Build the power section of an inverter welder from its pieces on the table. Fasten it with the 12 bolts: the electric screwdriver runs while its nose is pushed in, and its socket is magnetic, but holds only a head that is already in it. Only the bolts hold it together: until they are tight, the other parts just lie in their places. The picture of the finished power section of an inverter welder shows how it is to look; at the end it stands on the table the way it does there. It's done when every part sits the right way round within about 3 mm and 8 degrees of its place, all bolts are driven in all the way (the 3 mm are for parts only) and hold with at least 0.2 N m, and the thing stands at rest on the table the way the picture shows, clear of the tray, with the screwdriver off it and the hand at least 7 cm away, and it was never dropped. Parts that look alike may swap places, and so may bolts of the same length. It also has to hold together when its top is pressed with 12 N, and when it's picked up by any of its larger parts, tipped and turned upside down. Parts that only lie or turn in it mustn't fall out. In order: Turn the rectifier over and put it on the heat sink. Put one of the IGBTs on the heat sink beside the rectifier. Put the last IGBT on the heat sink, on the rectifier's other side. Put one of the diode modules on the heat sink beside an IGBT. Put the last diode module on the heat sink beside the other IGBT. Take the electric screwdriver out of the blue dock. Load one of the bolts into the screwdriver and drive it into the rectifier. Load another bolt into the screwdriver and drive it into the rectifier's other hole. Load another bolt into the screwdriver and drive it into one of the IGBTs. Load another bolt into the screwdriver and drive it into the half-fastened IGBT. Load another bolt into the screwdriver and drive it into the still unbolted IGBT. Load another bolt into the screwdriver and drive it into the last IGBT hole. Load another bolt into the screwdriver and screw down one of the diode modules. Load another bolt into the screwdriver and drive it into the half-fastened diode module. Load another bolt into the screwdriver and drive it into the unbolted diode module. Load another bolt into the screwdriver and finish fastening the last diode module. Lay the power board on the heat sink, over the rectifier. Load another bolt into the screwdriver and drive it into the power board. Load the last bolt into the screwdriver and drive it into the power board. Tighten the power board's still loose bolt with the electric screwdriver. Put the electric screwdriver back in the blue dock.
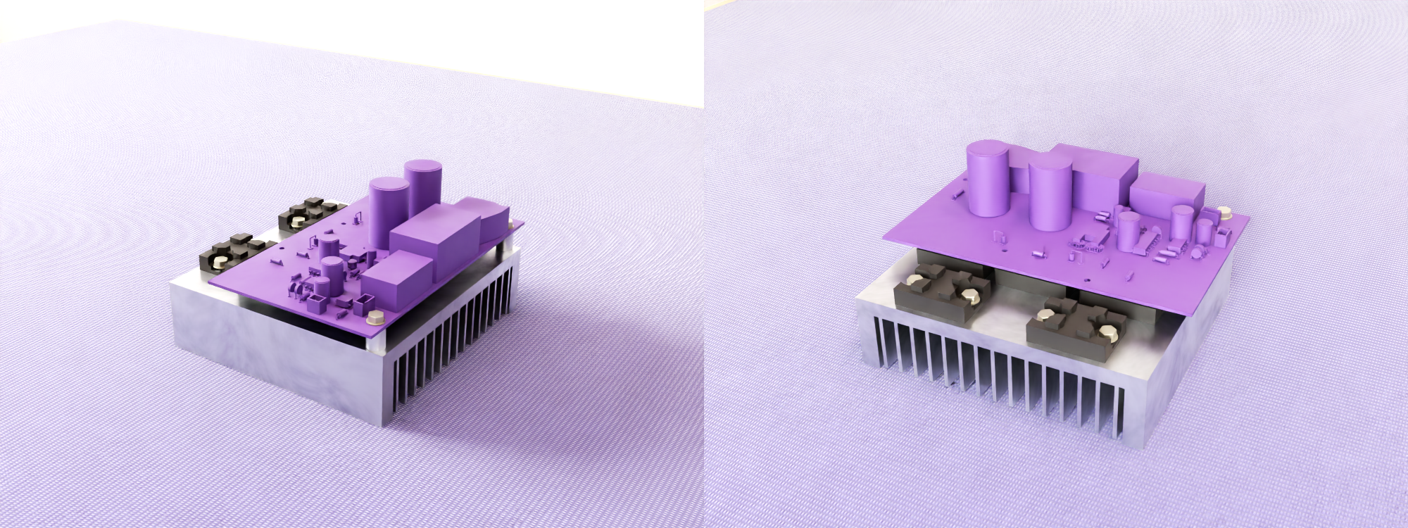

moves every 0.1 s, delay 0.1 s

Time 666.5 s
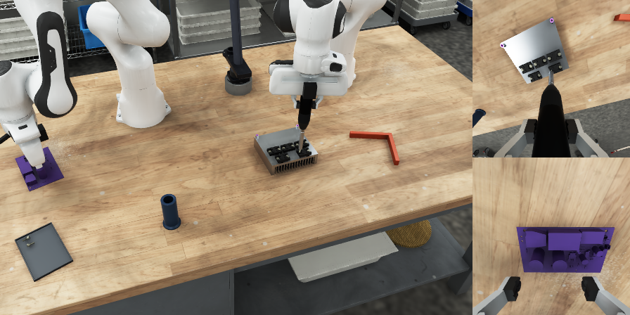C543 R355713481500600500444500583073e403570524 L547676490500600491600500496034e585566589

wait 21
L500500500
hold
L500501500
L500501500
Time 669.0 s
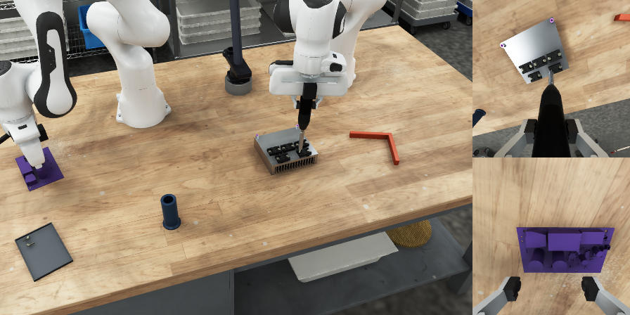C543 R355713480500600500444500583073e403570524 L547676490500600491600500496034e585566589

L500502500
L500502500
L500503500
L499503500
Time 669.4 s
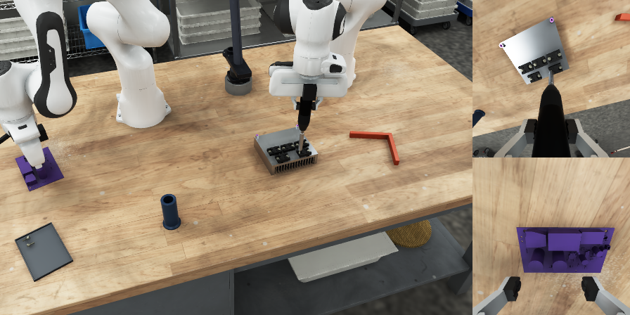C543 R355713480500600500444500583073e403570524 L547677490500600491600500496034e585566588

L499504500
L500506500
L500504500
L500501500
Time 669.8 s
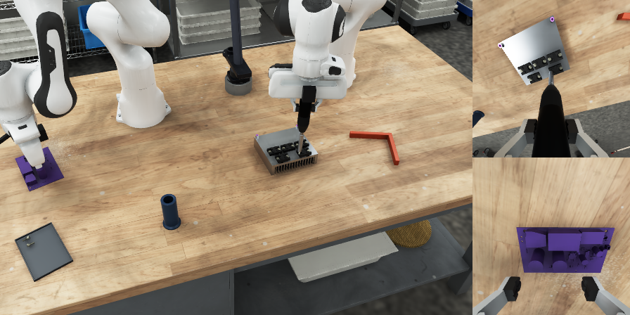C543 R355713480500600500444500583073e403570524 L547679490500600491600500496034e585566586

hold
L500500500
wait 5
L500502500
L500504500
L500507500
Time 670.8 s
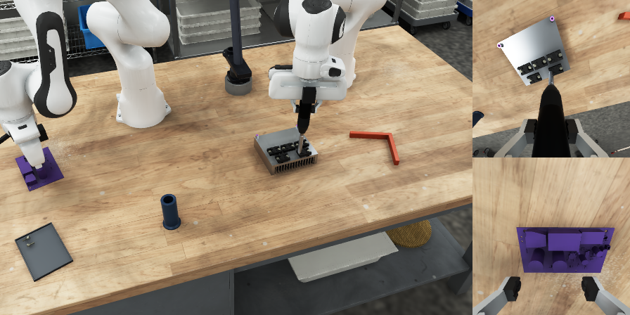C543 R355713480500600500444500583073e403570524 L547679490500600491600500496034e585566586

L500507500
L500506500
L500505501
L500506501
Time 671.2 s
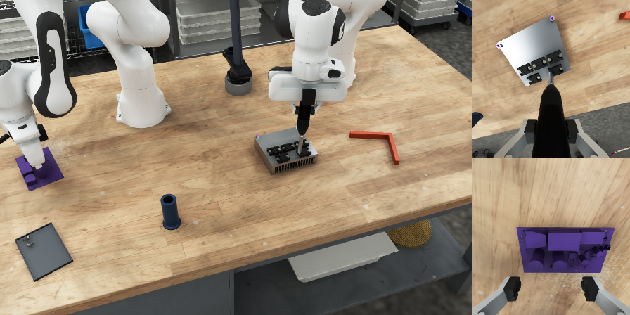C543 R355713480500600500444500583073e404570524 L547680489500600492600499496034e585567585

hold
hold
hold
L500506500
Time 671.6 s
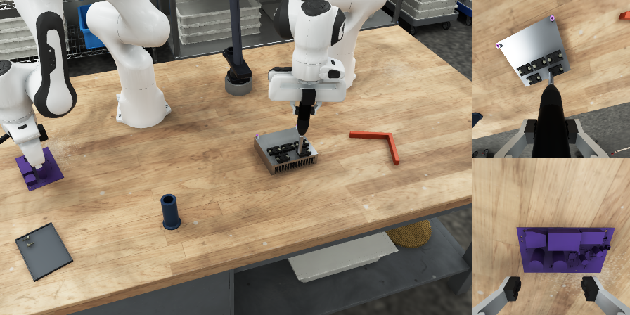C543 R355713480500600500444500583073e403570524 L547681489500600491600499496034e585567585

hold
hold
L500506501
hold
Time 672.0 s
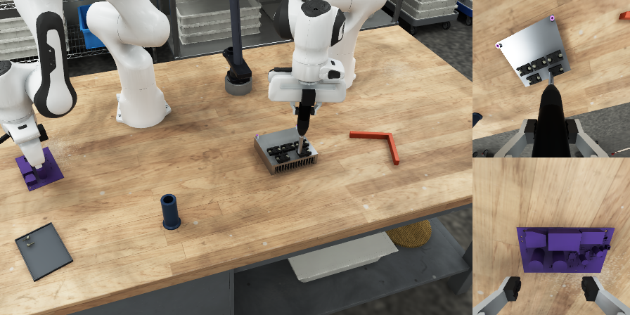C543 R355713480500600500444500583073e403570524 L547681489500600492600499496034e585567585

hold
L500506501
hold
hold
